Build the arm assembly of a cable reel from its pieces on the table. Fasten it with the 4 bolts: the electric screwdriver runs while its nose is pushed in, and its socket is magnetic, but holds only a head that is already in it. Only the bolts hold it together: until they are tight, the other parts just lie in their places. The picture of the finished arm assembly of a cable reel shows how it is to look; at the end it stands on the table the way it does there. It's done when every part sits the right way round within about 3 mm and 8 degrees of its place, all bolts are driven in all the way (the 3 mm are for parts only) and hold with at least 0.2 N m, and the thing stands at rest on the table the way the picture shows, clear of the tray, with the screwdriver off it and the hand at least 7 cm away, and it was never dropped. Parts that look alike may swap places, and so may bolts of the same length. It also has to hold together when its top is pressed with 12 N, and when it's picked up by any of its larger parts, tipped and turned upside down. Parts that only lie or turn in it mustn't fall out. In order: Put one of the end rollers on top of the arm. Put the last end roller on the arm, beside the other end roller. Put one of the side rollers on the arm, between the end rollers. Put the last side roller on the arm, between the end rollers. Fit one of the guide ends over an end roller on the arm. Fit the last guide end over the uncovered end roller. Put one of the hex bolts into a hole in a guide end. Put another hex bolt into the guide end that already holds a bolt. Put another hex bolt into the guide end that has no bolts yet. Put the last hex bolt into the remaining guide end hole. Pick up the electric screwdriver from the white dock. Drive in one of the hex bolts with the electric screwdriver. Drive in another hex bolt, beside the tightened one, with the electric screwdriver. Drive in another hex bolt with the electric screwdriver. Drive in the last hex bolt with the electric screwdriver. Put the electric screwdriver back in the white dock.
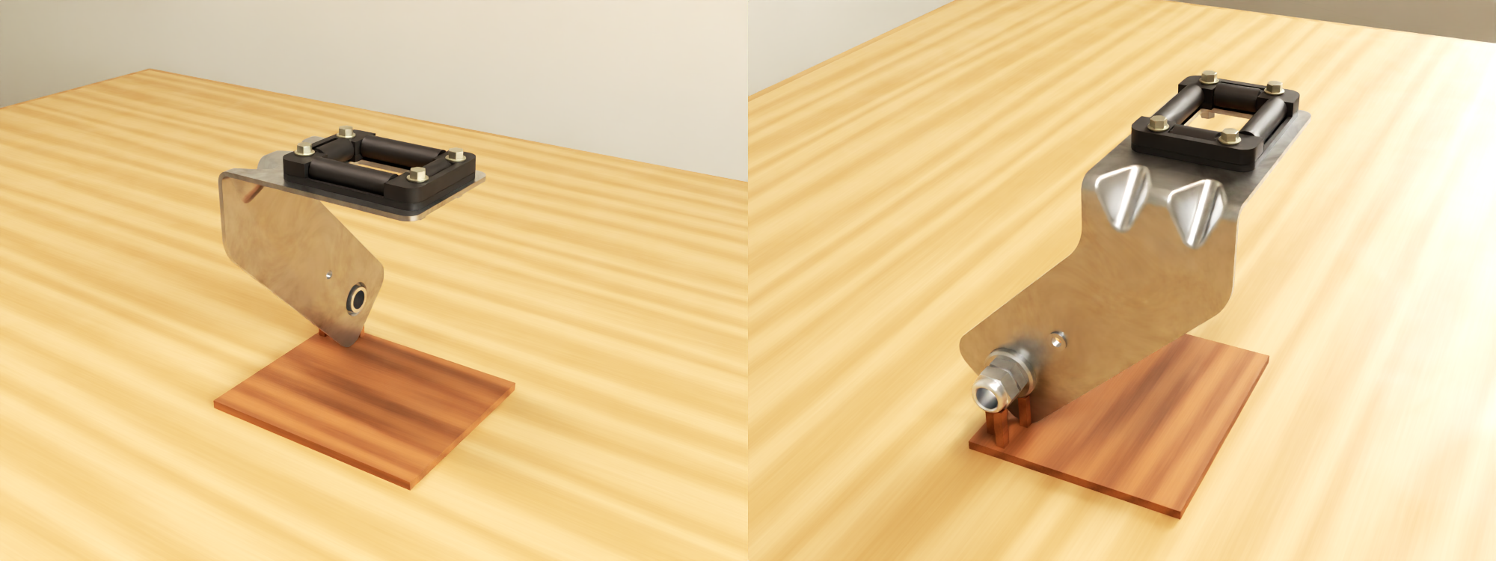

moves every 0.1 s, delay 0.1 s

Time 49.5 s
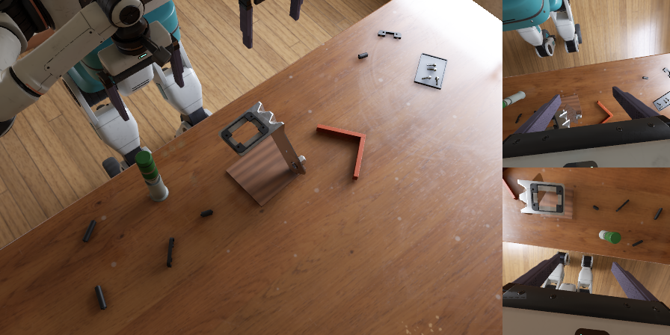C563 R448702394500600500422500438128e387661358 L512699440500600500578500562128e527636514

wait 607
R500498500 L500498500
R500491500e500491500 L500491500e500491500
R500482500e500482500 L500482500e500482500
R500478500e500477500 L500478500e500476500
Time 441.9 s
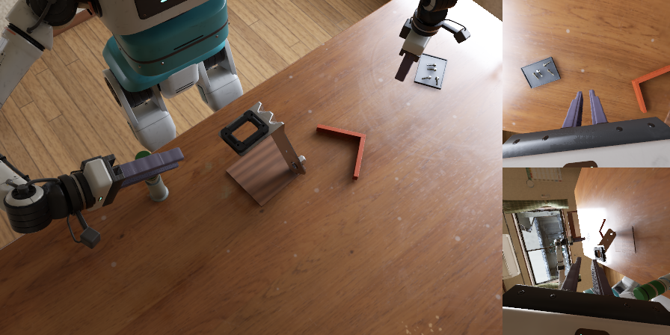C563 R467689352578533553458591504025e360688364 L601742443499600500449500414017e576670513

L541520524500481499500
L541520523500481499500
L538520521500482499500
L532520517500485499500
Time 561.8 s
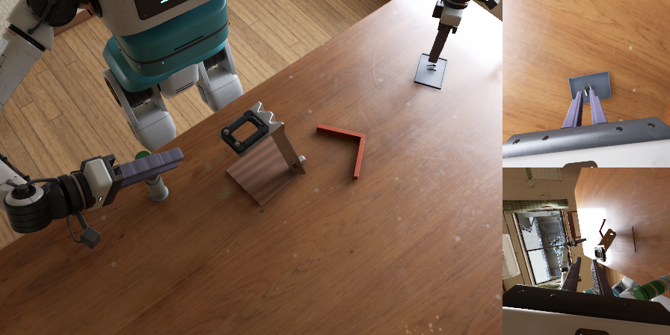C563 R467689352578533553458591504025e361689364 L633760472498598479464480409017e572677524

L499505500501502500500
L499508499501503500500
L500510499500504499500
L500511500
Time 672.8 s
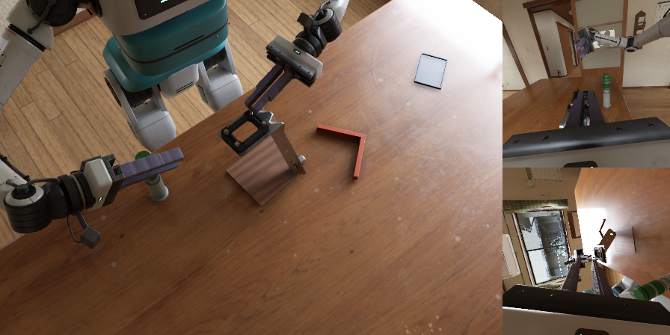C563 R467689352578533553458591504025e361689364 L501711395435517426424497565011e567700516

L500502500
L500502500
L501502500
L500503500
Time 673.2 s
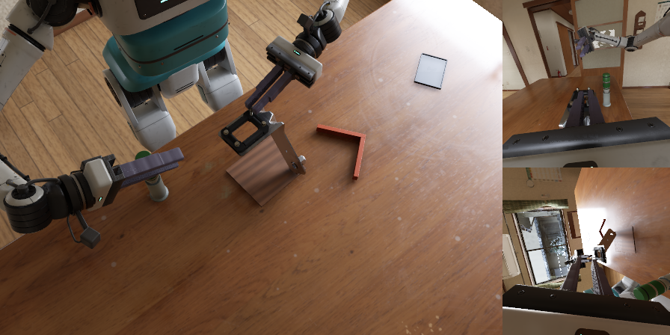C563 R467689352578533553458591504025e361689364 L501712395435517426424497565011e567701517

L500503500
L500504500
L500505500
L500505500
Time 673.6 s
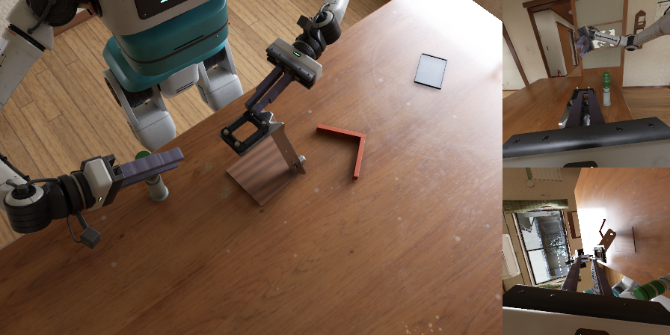C563 R467689352578533553458591504025e361689364 L501713395435517426424497565011e566701517

L500504500
hold
hold
L500500500
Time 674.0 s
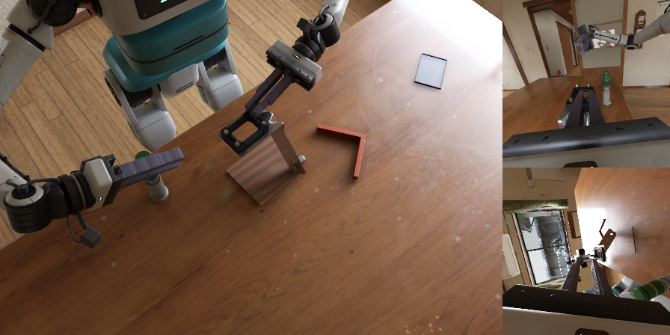C563 R467689352578533553458591504025e361689364 L501715395435516426424497565011e566702517

hold
Le495508501
hold
hold
hold
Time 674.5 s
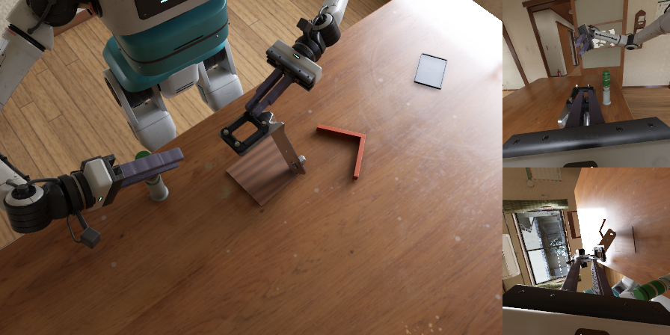C563 R467689352578533553458591504025e361689364 L501715395435517426424497565011e565704517

hold
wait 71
L500500500500500500514
L500500500500500500506
hold
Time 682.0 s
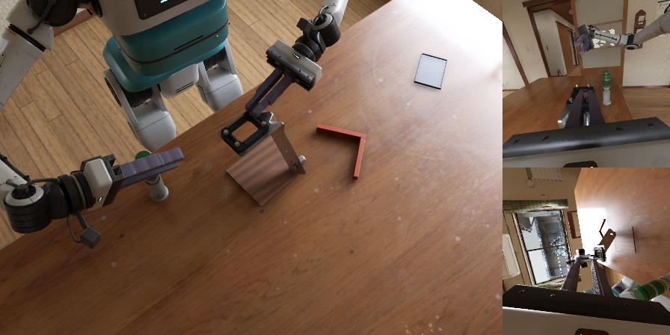C563 R467689352578533553458591504025e361689364 L501715395435517426424497565011e565704517

hold
hold
hold
hold
hold
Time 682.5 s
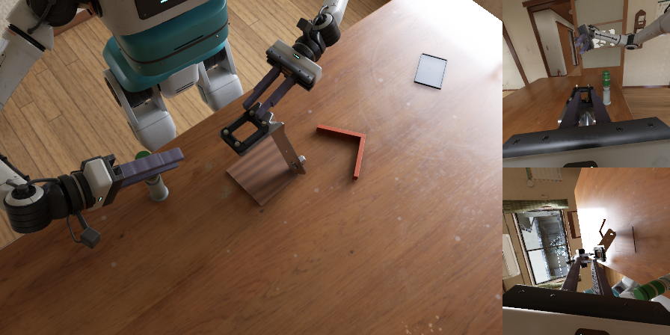C563 R467689352578533553458591504025e361689364 L501715395435517426424497565025e565704517

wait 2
R500500500500500500533
R498503502500501504500 L500497500
R496506504499502509500 L500492500
R491510507499504516500 L501486502
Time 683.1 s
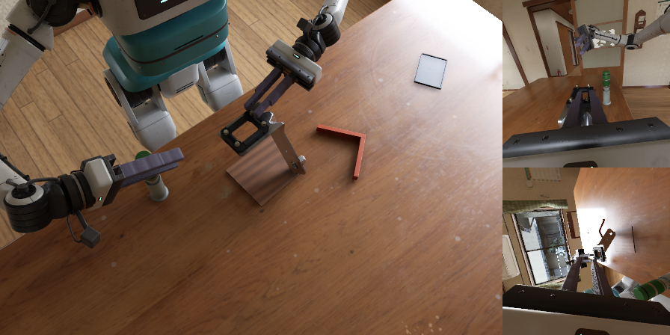C563 R467690352578535552456590505027e360689364 L501714395435517426424497565017e565704517

R487515510498506523500 L503482504
R484518512497508527500 L507481512
R482518512497510529500 L512482521
R483516511496511527500 L515487526
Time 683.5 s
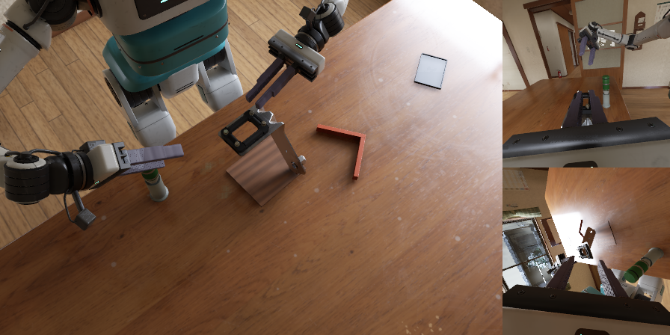C563 R462696356567560544431572507058e357682364 L502707397435517426424497565017e567699520

R485514509495510523500 L516492528e498464531
R487512508496509520500 L515495527e500454527
R491509506497507514500 L511497520
R494506504497505509500 L503498513499502501500e497484510
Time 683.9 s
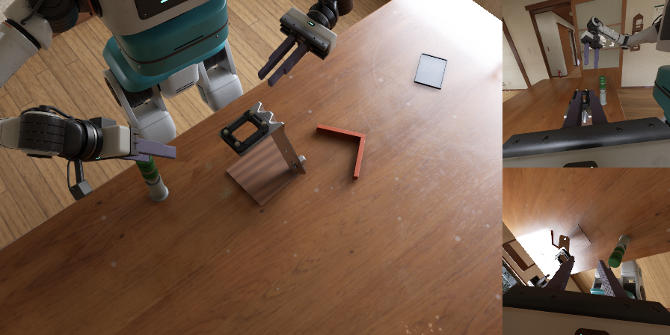C563 R456702360548581532413546515058e359678362 L508703408435517426424497565017e566682533

R494505503498504508500 L502500511e486519514
R495505504498504508500 L508503512499499500500e479532520
R495505504498504508500 L511505513
R495504504498504507500 L508503512e484515514
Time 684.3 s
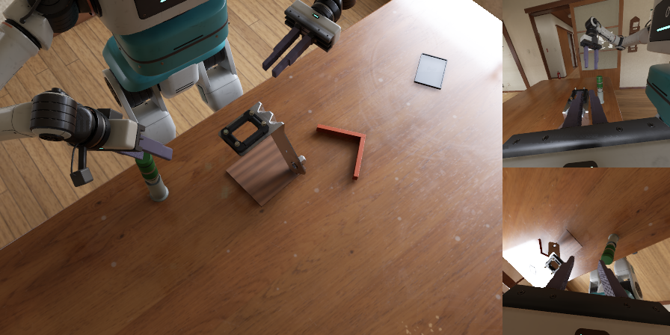C563 R452705362536590524408532521058e361677361 L511703415435516426425497566017e561685539

R493505504497505509500 L507503513e481516513
R488510507494510516500 L512507521e472521518
R484513510490514521500e520489489 L516510527501500500500
R484514509489514520500e518484490 L514509523e475512515
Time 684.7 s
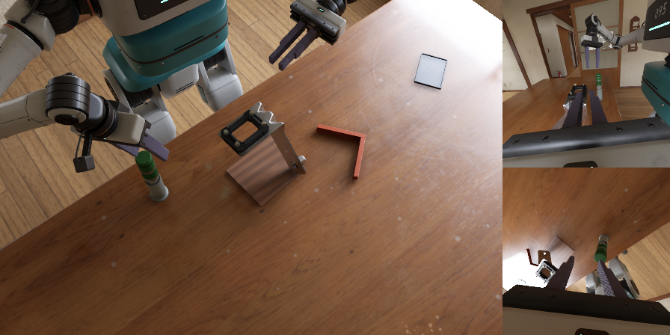C563 R449708364523596516406517529058e366676358 L516705422435516426424497565017e551693547

R486513506491511515500e514484492 L507506515
R491511504495506509500 L503504506e495504503
R496507502498503504500
hold
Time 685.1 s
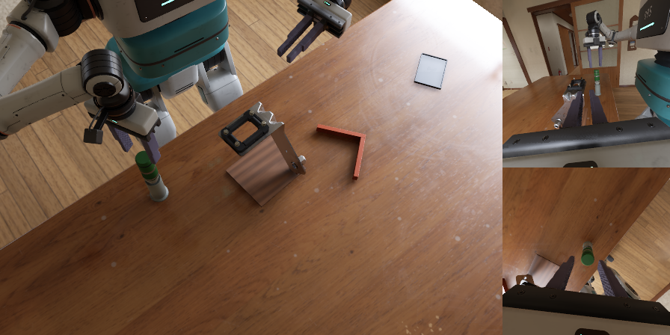C563 R443714367501600501410500543058e372670355 L520708429435516426424496565017e544697552

R500502501
hold
hold
hold
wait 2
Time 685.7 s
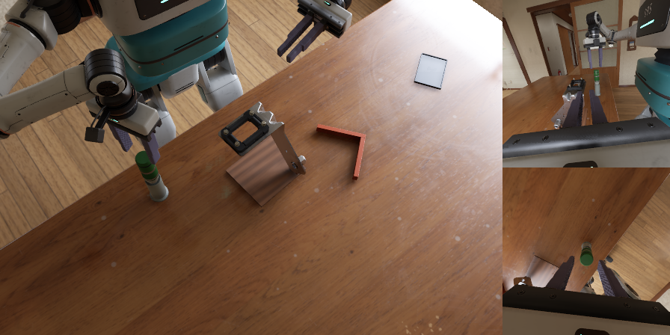C563 R443715368500600500410500544058e372670355 L520708429435516426424497565017e544696552

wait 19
R500503500
R500506500
R499513500
R499521500
R499529499501500500500
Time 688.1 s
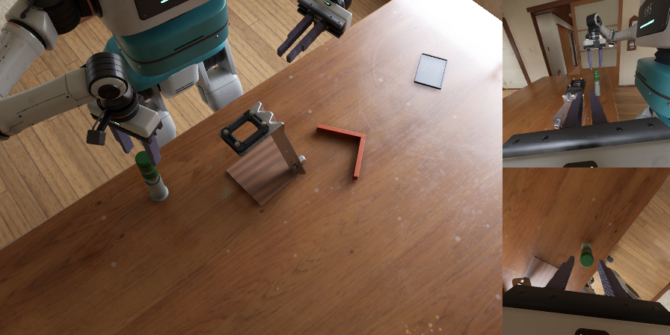C563 R443718368500600500410500544058e371671355 L520708429435516426424497565017e544696552

R499533499
R500534500
R500533501
R500528500
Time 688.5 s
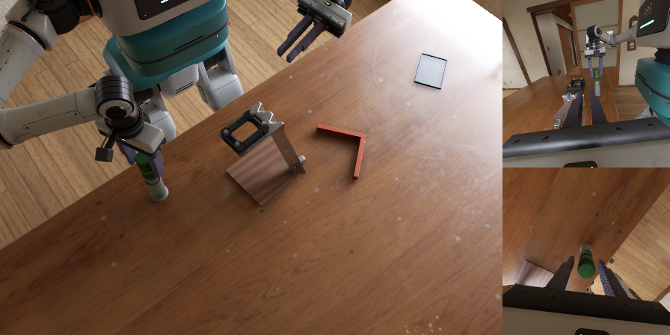C563 R442732368500600501410499544058e369676357 L520708429435516426424497565017e544696552

R500521500
R500514500
R500508500499500500460
R500503499499500500460
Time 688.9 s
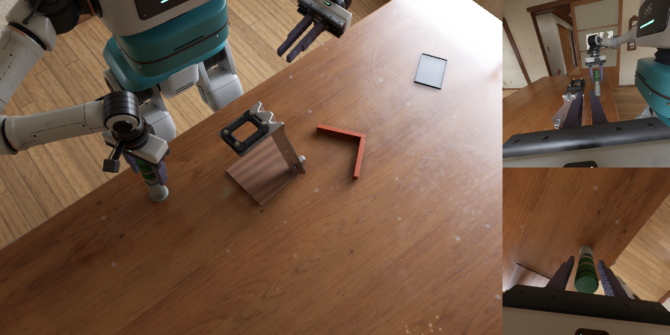C563 R442741368500600501410499544058e368680358 L520708429435516426424497565017e544696552

R500501500500500500460
R500500500500500500460
R500500500500500500490
R500500500500500500490
R500500500500500500490
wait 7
Re501514503
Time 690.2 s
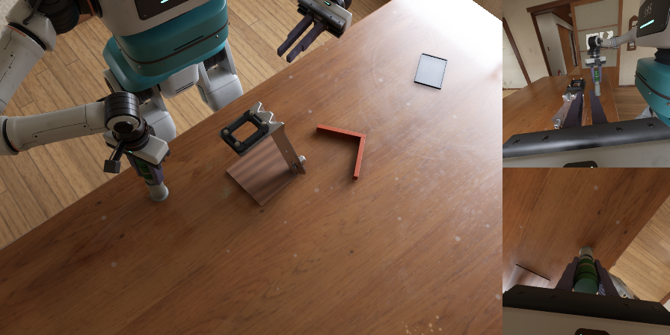C563 R442742368500600500410499544037e368680358 L520708429435516426424497565017e544696552

hold
hold
hold
hold
hold
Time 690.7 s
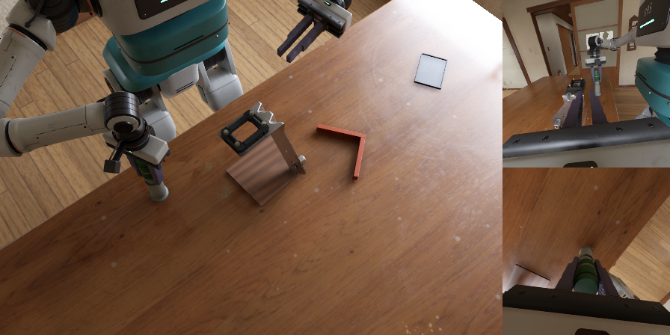C563 R442742368500600500410499544037e368684358 L520708429435516426424497565017e544696552

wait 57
R500499500
R500495500
R501489500
R502479500
R501469500
R500464500
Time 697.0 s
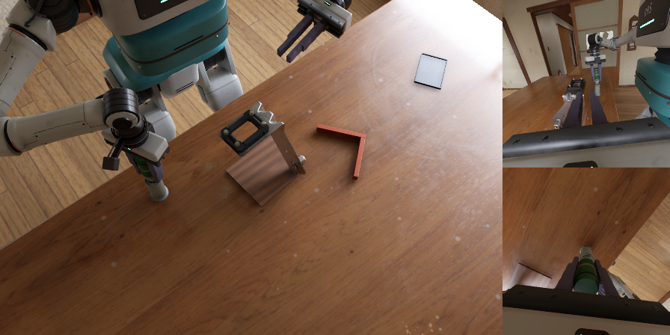C563 R442738368500600501410499544037e369682358 L520708429435516426424497565017e544696552

R500463500e505482495
R502462500500502500500e506475494 Le500501500
R507463501501504500500e510471493
R516466503501506500500e520471491 Le500502500
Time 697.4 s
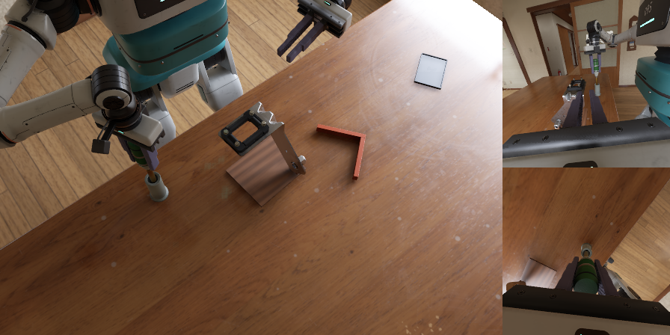C563 R443722368500600500411500545037e371674355 L520708429435516426424497565017e544695552

R526469503500509500500e529469490
R535473504500511500500e536467491
R542474505500512500500e541466494
R544475506499513499500e542467497 Le500501500
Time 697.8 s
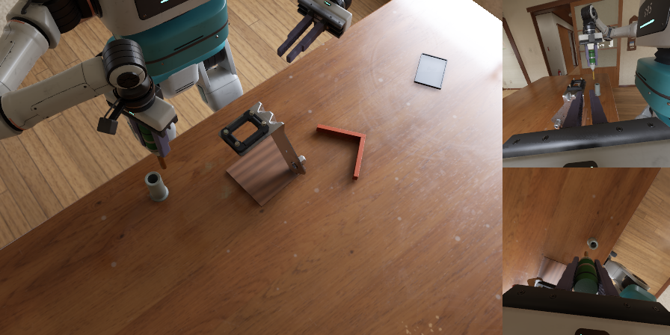C563 R451709369499600501416499554037e383661351 L520708429435516426424497565017e544696552

R544474506499513499500e541468501
R544474506500512499500
R543475505500512499500e542478507
R542476504499512499500e536473512
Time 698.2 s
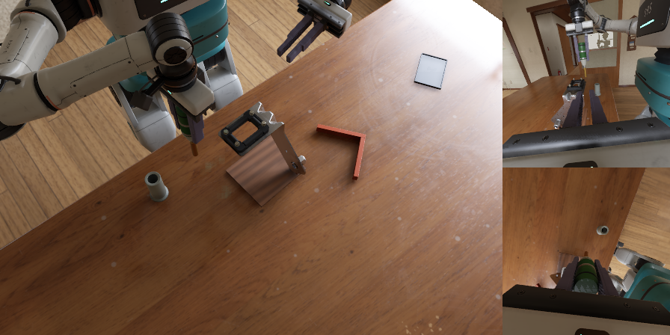C563 R473697372499600501430498571037e403647351 L520708429435516426424497565017e544696552

R537480504499511499500
R528487503500508499500e524486509
R518494501500505499500
R509499500
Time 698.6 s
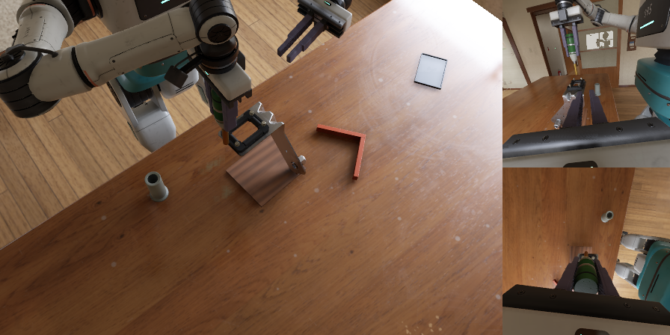C563 R489689374499600501442499582037e417638356 L520708429435516426424496565017e544696552

R503501500
R500501500
hold
hold
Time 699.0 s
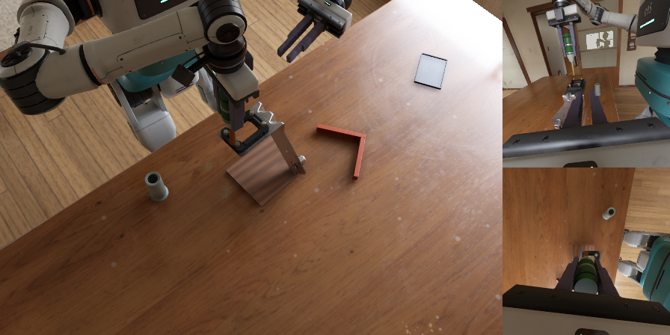C563 R491689373500600501444499583037e419638357 L520708429435516426424497565017e544696552

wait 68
R502500501
R505503503
R506505504
R504504503
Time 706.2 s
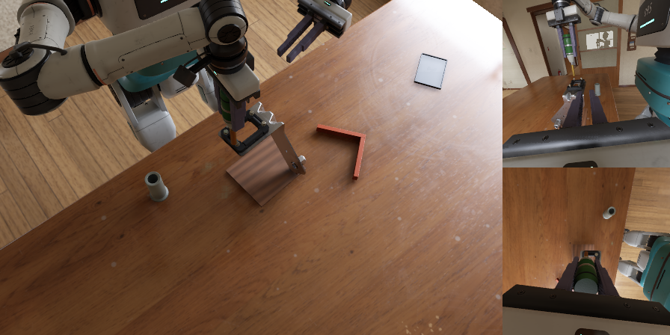C563 R492690374500600501444499583037e420638357 L520708429435516426424497565017e544696552

R502503502500501500500
R501503501
R501502500
R501500501
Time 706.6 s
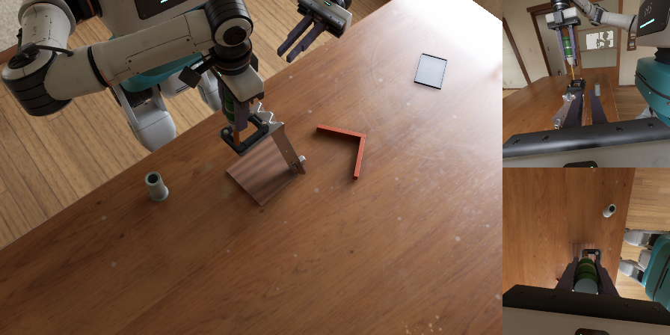C563 R493692375500600501444499583037e421639357 L520708429435516426424497565017e544696552

R501500501
R501499501
R501499501
R501500501
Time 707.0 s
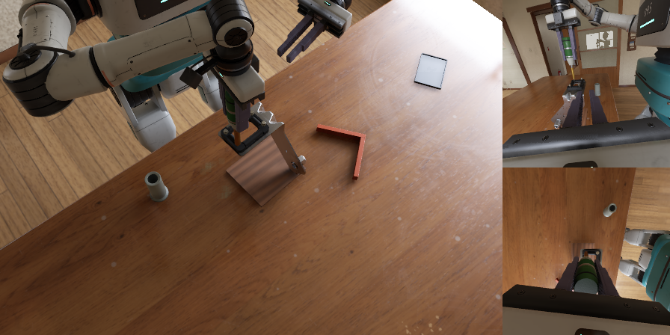C563 R494693375500600501444499583037e422639357 L520708429435516426424497565017e544696552

R500501500
R500501500
R500501500
R500502500
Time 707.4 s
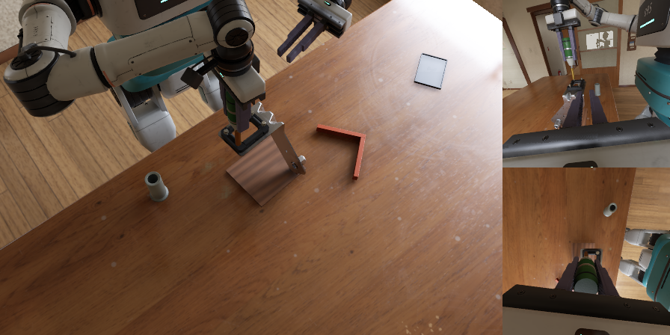C563 R494693375500600501444499583037e422640357 L520708429435516426424497565017e544696552

R500503500
hold
hold
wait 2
Re505520495
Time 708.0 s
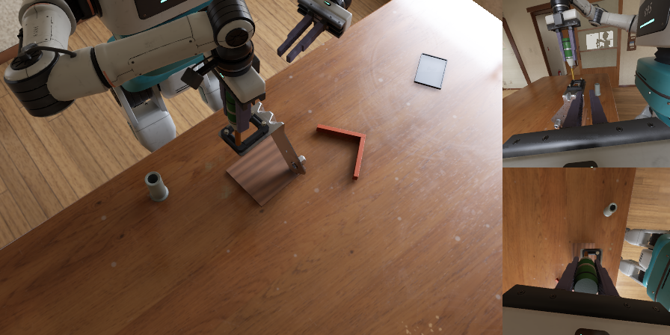C563 R494694375500600501444499583037e422640357 L520708429435516426424497565017e544696552

hold
hold
hold
hold
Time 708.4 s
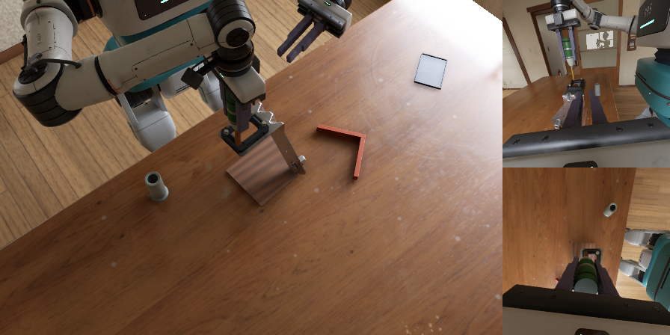C563 R494694375500600501444499583037e423644356 L520708429435516426424497565017e544696552

R500502500
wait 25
R500503500
R500505500
R500506500
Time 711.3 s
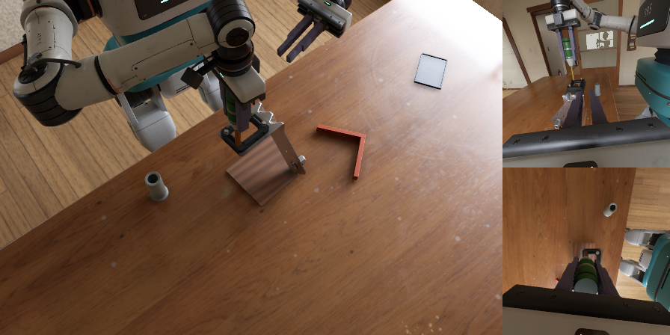C563 R494694375500600501444499583037e423644356 L520708429435516426424497565017e544696552

R500506500
hold
R500505500
R500505500
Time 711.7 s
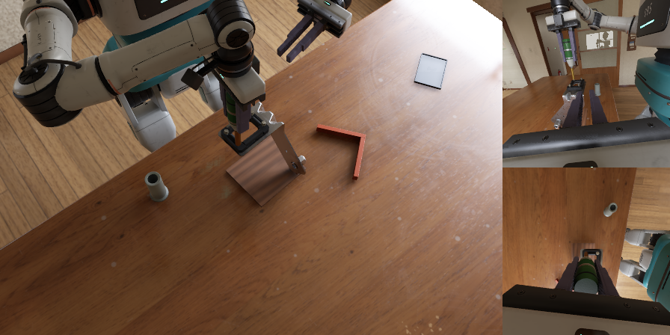C563 R494694375500600500444499583037e423645356 L520708429435516426424497565017e544696552

hold
R500505500
hold
R500505500
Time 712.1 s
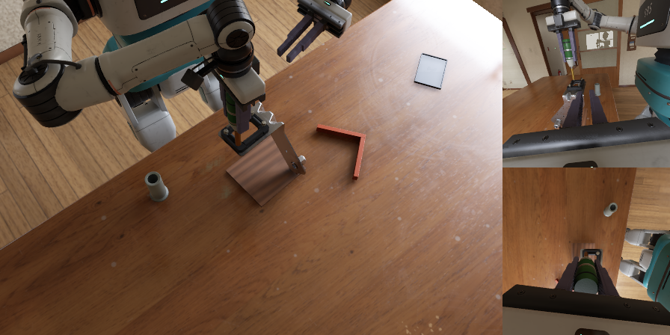C563 R494695375500600500444500583037e423645356 L520708429435516426424497565017e544696552

hold
R500505500
R500506500
hold
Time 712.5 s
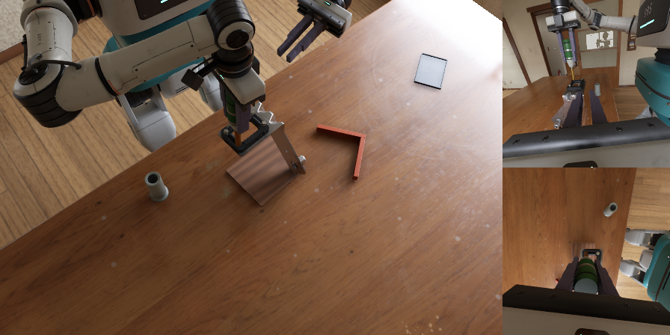C563 R494695375500600500444500583037e423645356 L520708429435516426424497565017e544696552

hold
hold
hold
R500506500
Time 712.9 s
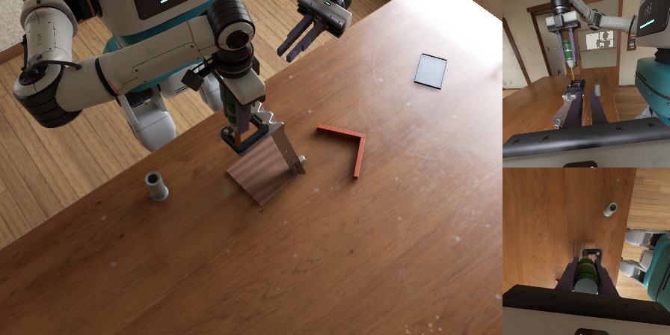C563 R494695375500600500444500583037e423645356 L520708429435516426424497565017e544696552

hold
hold
hold
R500506500
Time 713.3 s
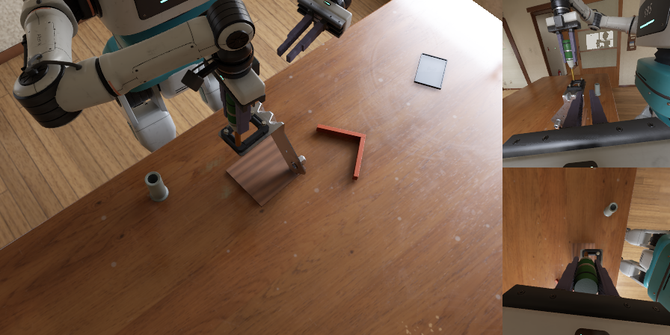C563 R494695375500600500444500583037e423645356 L520708429435516426424497565017e544696552

hold
R500506500
hold
R500506500
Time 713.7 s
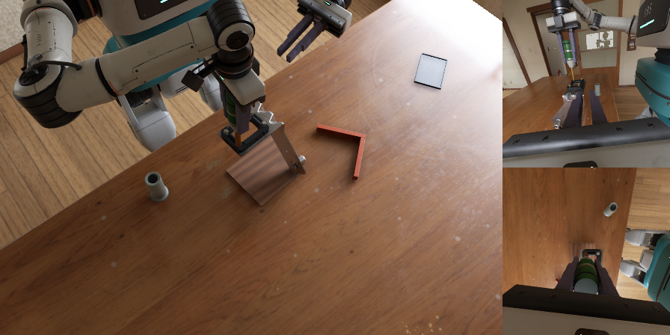C563 R494695375500600500444500583037e423645356 L520708429435516426424497565017e544696552

hold
R500506500
hold
R500506500
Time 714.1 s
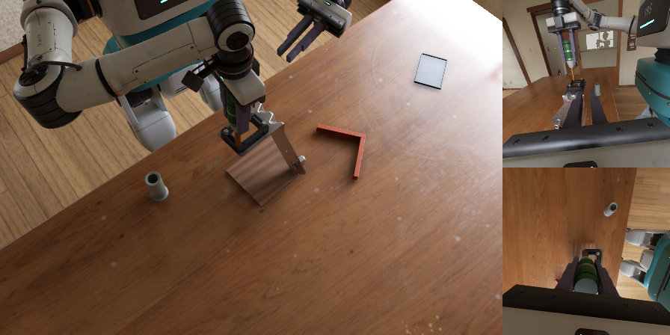C563 R494696375500600500444500583037e423645355 L520708429435516426424497565017e544696552

hold
hold
hold
hold
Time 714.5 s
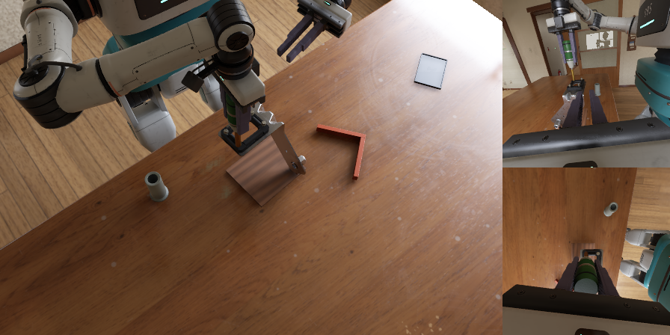C563 R494696375500600500444500583037e423646355 L520708429435516426424497565017e544696552

hold
hold
hold
hold
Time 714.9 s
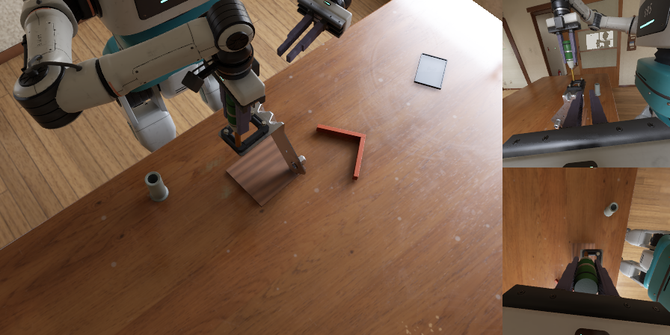C563 R494696375500600500444500583037e423646355 L520708429435516426424497565017e544696552

Re507526496
hold
hold
hold
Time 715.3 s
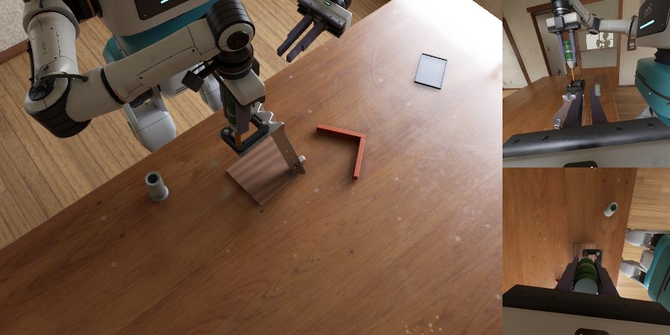C563 R494696375500600500444500583037e425651355 L520708429435516426424497565017e544696552

L500500500
hold
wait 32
R500502500
R500497500e498492501
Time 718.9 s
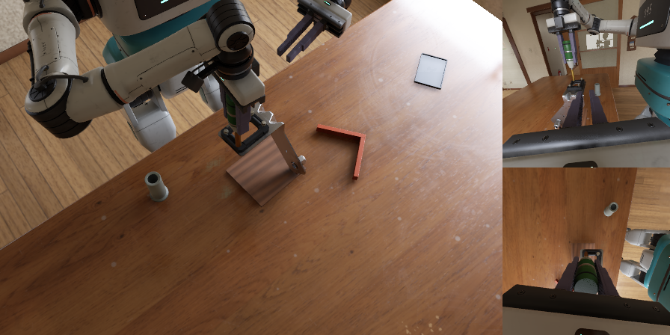C563 R494696375500600500444500583037e425651355 L520708429435516426424497565017e544696552

R500490500e497483503
R499483500e496478504
R494480505e492477504
R488487512e488479503
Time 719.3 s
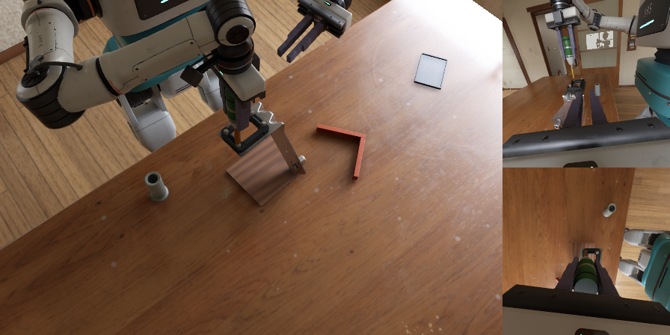C563 R494691376500600501444499583037e424645356 L520708429435516426424497565017e544696552

R485496516e486483502
R486501515
R490503510
R496503505
